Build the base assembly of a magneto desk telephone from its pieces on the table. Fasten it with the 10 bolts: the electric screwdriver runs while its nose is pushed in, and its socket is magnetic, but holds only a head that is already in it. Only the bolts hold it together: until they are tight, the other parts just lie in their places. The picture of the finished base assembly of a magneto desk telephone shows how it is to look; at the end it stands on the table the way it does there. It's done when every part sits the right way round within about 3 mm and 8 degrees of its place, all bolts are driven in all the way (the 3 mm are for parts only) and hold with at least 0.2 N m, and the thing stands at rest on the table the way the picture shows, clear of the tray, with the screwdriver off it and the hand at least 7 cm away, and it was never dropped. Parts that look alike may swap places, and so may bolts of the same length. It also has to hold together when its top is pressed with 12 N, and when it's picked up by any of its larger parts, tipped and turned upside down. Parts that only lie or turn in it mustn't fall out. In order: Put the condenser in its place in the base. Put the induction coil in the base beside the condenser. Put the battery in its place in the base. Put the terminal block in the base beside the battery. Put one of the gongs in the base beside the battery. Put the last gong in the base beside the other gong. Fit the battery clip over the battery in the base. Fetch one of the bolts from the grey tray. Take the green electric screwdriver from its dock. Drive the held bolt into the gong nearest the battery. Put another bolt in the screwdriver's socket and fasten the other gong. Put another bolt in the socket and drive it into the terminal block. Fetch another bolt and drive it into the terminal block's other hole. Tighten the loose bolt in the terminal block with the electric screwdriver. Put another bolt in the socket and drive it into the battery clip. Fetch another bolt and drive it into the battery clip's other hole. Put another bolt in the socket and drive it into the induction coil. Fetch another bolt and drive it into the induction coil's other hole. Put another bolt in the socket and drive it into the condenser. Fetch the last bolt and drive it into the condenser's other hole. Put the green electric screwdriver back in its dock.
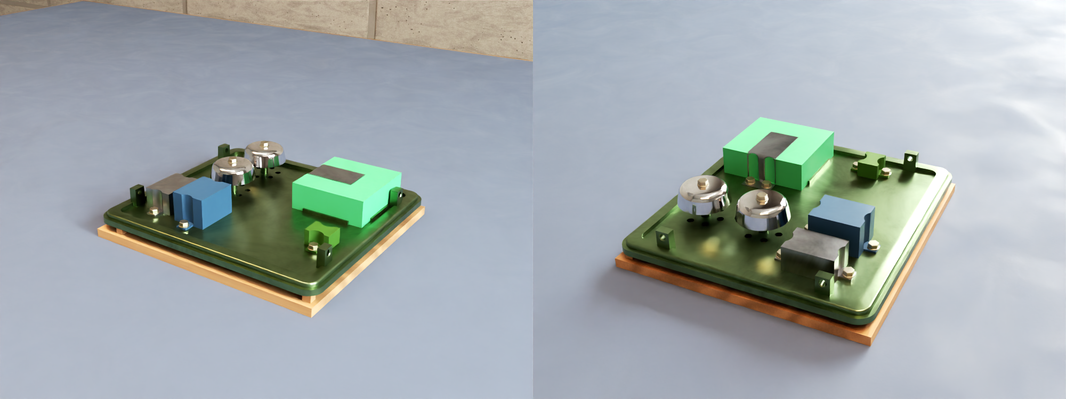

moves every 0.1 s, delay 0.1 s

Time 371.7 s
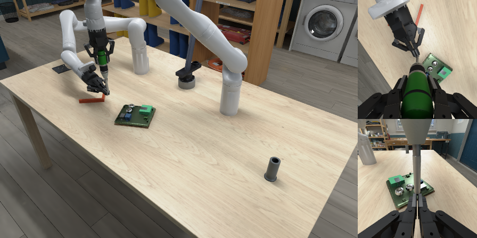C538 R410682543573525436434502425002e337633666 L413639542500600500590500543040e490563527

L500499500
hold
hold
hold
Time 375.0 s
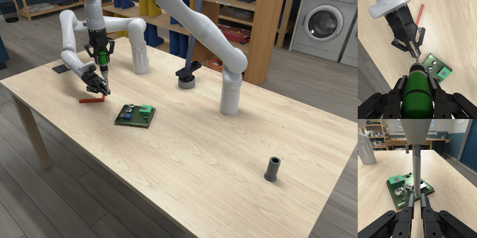C538 R410682544573525436434502425021e337633666 L413639542500600500590500544040e490563527

R486497513501501499500e504490515 L504489498
R477496521504506497500 L513493494
R470497527507511495500 L522501489
R466500533511518492500 L529505486
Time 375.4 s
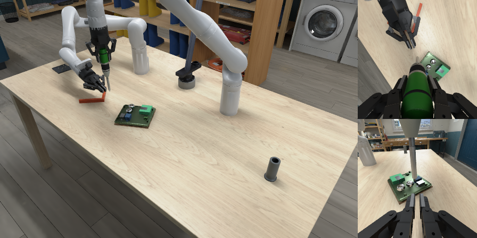C538 R402681550570525433430506429008e338629673 L416637540500600500590500544040e493560526

R465503535513522489500 L533506484
R465504536514525488500 L536507482
R465505535515525488500 L539509481
R464505536515525488500 L541510481
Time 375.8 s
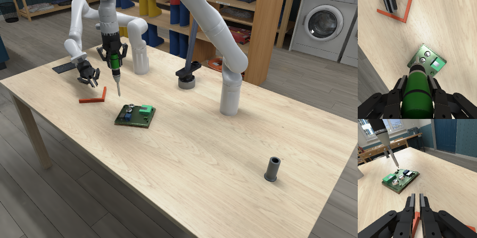C538 R388682565550530418414530459008e348621696 L430641533499600500590501544040e506551521

R463504536515525487500 L541510481
R464504536516526488500 L541510481
R465504536516526488500 L540510482
R465505537515525488500 L537511483
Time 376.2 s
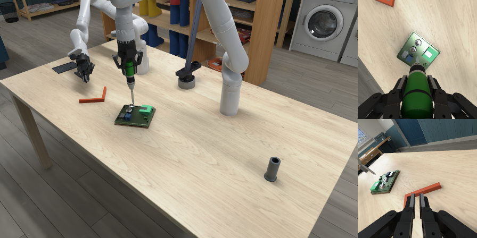C538 R374684578528540413413549495008e363606711 L445645526499600501590501544040e521543517

R464505537515525488500 L532512485
R464505537515525488500 L524515489
R464505537516525488500 L515517493
R464506537516525488500 L507518497
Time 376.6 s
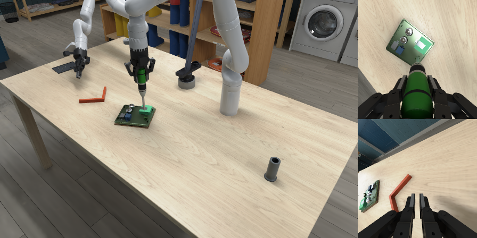C538 R359686594505556418429560537008e375587713 L459651520499600501590501544040e531539517

R466505536516525488500 L502517499e493502501
R466506537515525489500 L501514500
R467505535515524489500 L500508500
R470505533514522490500 L500502500
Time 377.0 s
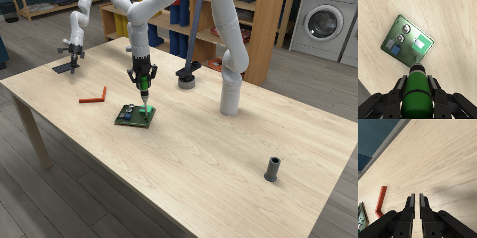C538 R343689612487576436465557575008e382566700 L461659519500600500590500544040e529540517

R473503529513519491500 L500500501
R477503527511517492500
R478502524511516492500
R480503523510515492500
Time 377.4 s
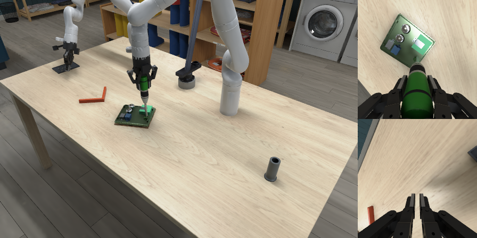C538 R333690623483586452492547588008e383554679 L461660519500600500590500544040e529540517

R480502520510514493500
R481503521510514493500
R481502520510514493500
R481503522510514493500
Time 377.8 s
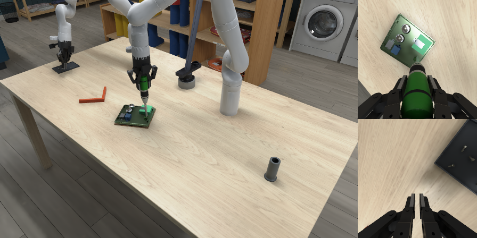C538 R324691634484594470520533592008e380551662 L461660519500600500590500544040e529540517

R481504521509514493500
R481505522510514492500
R480505523510515492500
R479505523511515492500
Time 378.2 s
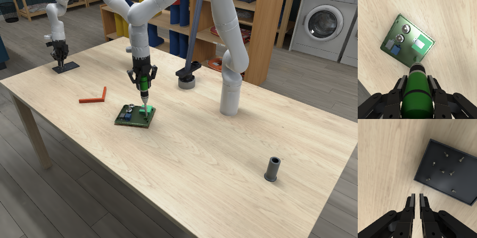C538 R316692643490598485542518589008e375554648 L461660519500600500590500544040e529540517

R480509522510515492500
R485516516508511494500
R491521511505507496500
R496519505503503498500
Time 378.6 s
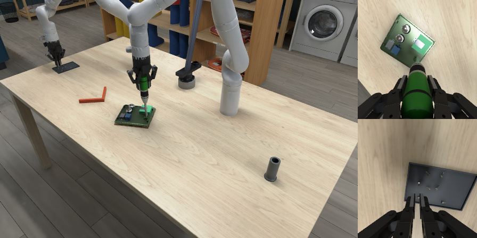C538 R308697652498600498559503580008e366562638 L461660519500600500590500544040e529540517

R499512502
R500506500
hold
hold
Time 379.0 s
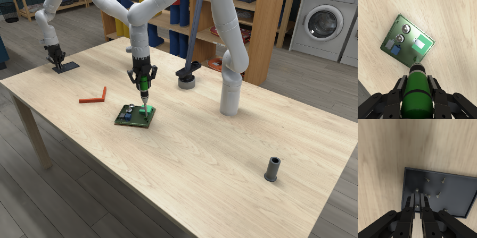C538 R308701652499600500561501579008e362566636 L461660519500600500590500544040e529540516

hold
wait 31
R500501500500501500500
R500502500500502499500 L500500499
R500503500
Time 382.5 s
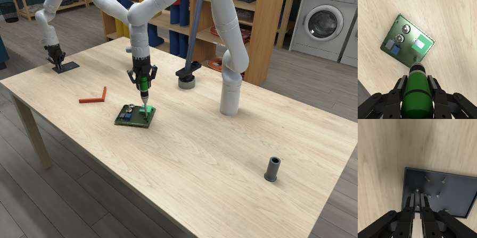C538 R308701652498600500561501579008e362566636 L461660519500600500590500544040e529540516

R500504500 L500500499
R500504500 L500500500
R501504500
L500501500
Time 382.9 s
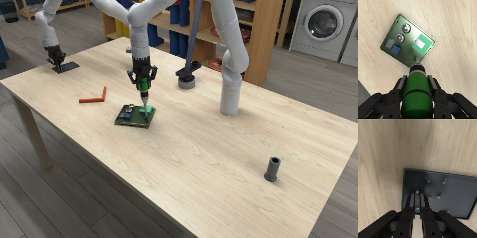C538 R308703652499600500562500578008e361568636 L461660519500600500590500544040e529540516

R500501500
L500500499
R500500500500500500492 L499499499
R500500500
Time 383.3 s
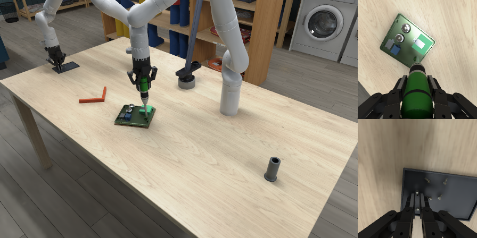C538 R308703652499600500562500578008e361568636 L461661519500600500590500544040e528540516

hold
hold
hold
hold
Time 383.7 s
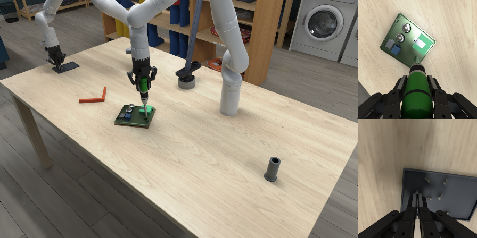C538 R308703652499600500562500578002e361568636 L461661519500600500590500544040e528540516

L501499501
hold
L500499501
L499500500
hold
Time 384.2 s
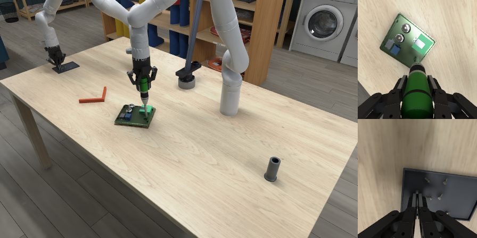C538 R308703652499600500562500578002e361568636 L461661519500600500590500544040e528540516

L500500500
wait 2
L500499500
hold
Le501501496
hold
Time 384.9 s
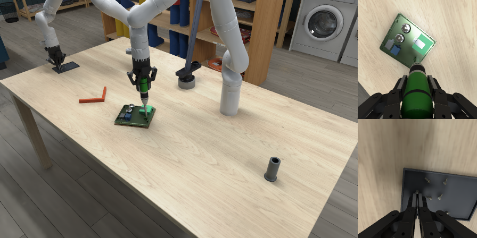C538 R308703652499600500562500578002e361568636 L461662519500600500590500544040e528540516

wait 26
L500500500
hold
L500500500
hold
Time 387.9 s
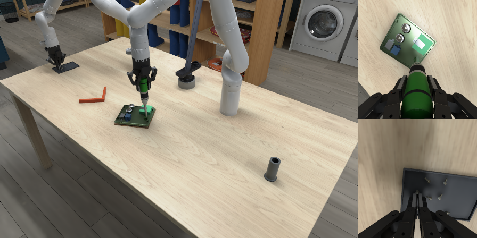C538 R308703652499600500562500578002e361568636 L460662519500600500590500544040e528541515

hold
hold
hold
hold
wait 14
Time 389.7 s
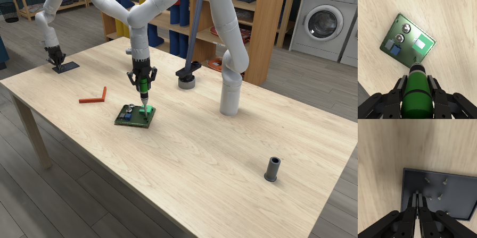C538 R308703652499600500562500578002e361568636 L461662519500600500590500544040e528541515

hold
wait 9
R500497499 L500501500
R502490498499499501500 L501503500
R506486492497495503500 L501504500
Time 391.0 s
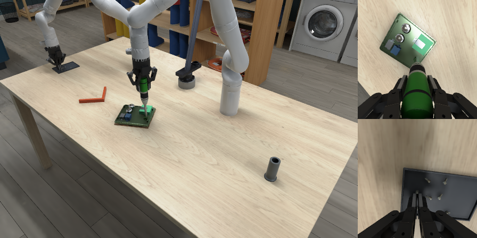C538 R308703652500600500562500578002e361568636 L461662519500600500590500544040e528541515

R515487483493489506500 L501505500
R523492475491484507500
R524493473490483509500
R523495473490484508500 L500503500
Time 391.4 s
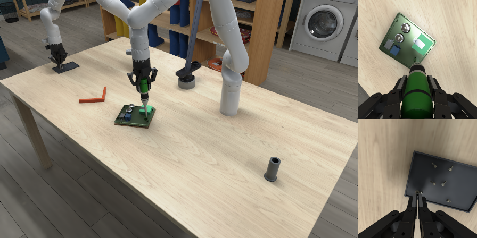C538 R313698646493599492550511586002e368559642 L461663519500600500590500544040e527541515

R523496475490485508500
R522496476490484507500
R522496477490484507500
R522497477489485507500
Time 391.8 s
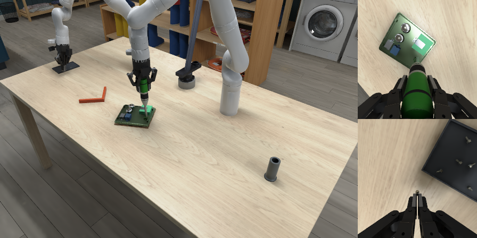C538 R323697635486596476526527593002e376553655 L461663519500600501590500544040e527541515

R522496475489485507500
R523497474489484508500
R525497473489483508500
R527497472488481509500
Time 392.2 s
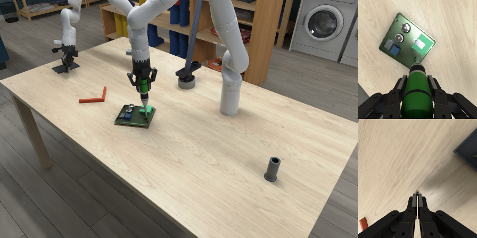C538 R332695624483590459501541591002e379554673 L461663519500600501590500544040e527541515

R530495468487479510500 L500501500
R533495464485478510500 L500500500
R535494462484476511500 L500499500
R536494462484475512500 L500499500
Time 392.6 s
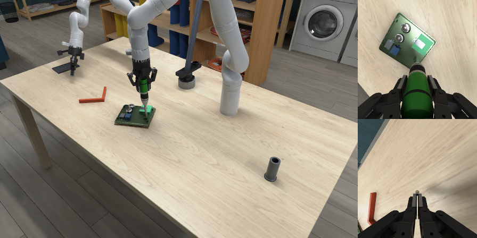C538 R345693611487579440469554578002e380565696 L461663519500600501590500544040e527541515

R537493461484475512500 L500499500
R537493461484475511500
R536494462484475511500
R536494463485475511500
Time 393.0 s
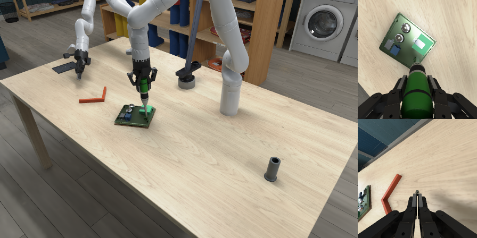C538 R360690595500562422435559547002e375587713 L461662519500600501590500544040e528541515

R536494463485475511500
R537494462485475512500
R537495463485475512500e468543481
R537494463485475511500
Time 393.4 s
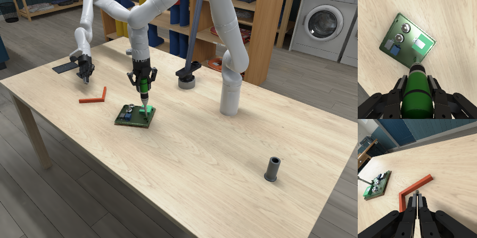C538 R375688579521546414415552507002e364609714 L461662519500600501590500544040e528541515

R536494463486476511500
R537494463486475511500
R537494463486475511500
R535495465486476511500
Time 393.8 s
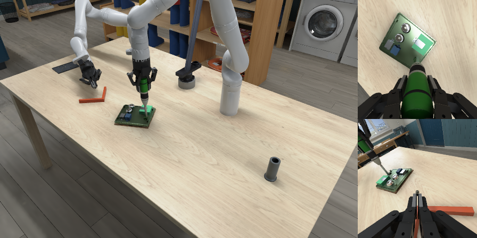C538 R390685563546533417413534465002e350623699 L461662519500600501590500544040e528541515

R533495468487478510500
R528496473488481509500
R523497478491485507500
R517498483493489505500
